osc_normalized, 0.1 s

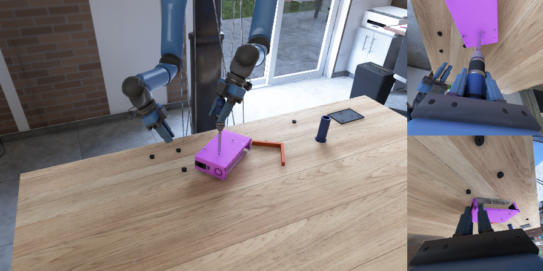R 436 -373 894, 25 43 -87, -87 50 0, 16. L 523 -220 999, 10 -49 -87, 98 19 0, 38. Base. Camera 1356 -606 1547, -77 31 -56, 37 93 0

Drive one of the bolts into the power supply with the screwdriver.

[0.000, 0.000, 0.000, 0.000, 0.000, 0.000, 0.66, 0.001, -0.001, -0.014, 0.000, 0.000, 0.000, 1.00, 0.000, 0.000, 0.000]
